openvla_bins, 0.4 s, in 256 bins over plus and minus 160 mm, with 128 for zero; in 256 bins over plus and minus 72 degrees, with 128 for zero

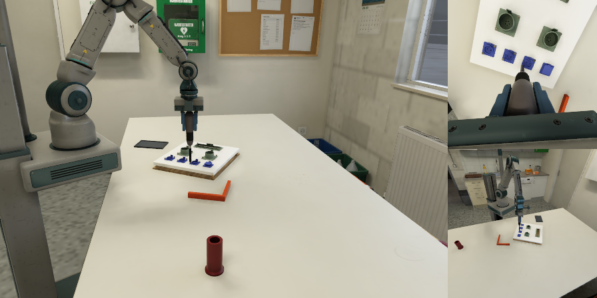R -136 -85 1334, -1 94 34, 100 0 5, 34. Base. Camera 569, 2 -94 -34

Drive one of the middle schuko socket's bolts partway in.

128 109 120 128 128 128 57 128 128 128
